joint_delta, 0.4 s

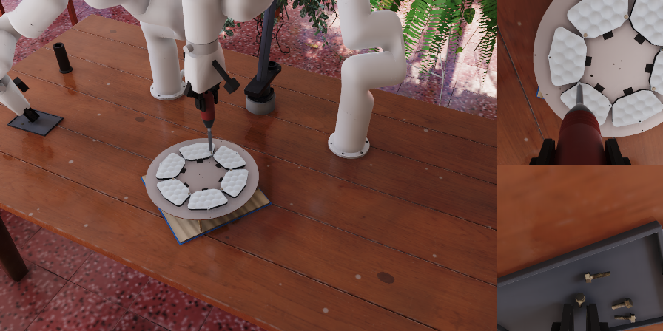R joints 6 41 -50 110 26 64 142, 404 -632 35, -32 12 -94, -34 -94 0, 9. L joints 141 41 -111 118 39 81 92, 342 5 263, 0 0 -100, 96 -27 0, 36. Camera 1195 552 1015, -64 -32 -70, -44 90 0

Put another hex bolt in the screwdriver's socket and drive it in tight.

R498504503500504495498501 L500501501502501498500464
